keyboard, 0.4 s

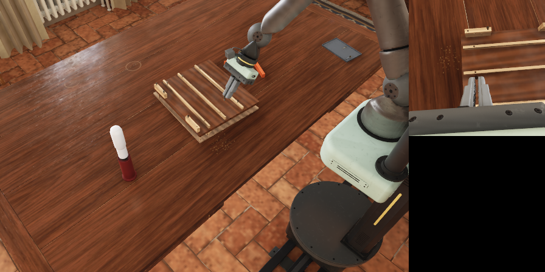R 80 841 881, -42 85 -30, -60 -1 80, 5. Base. Camera 963, 0 77 63, 100 0 0

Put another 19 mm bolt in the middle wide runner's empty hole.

> a12 f29 s14 k1 j2 x5
